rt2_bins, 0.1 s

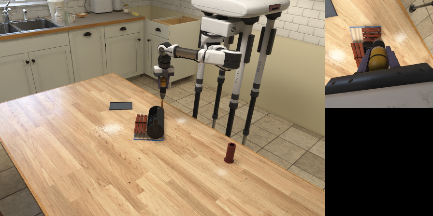R 586 -47 213, 1 0 -100, -86 51 -1, 36. Base. Camera 1571 998 891, -60 -63 -50, -74 67 4

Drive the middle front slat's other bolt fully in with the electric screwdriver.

0 128 129 127 128 128 128 255 128 128 128
